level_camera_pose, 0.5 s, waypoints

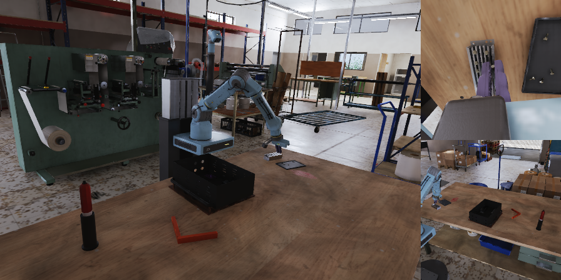R 443 506 1576, 29 93 23, 62 0 -78, 6. Base. Camera 559, 1 28 96, 100 -4 0
R611626644529593523562500422006 B500500500

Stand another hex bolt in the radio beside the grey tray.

R610628647537591520549500413004
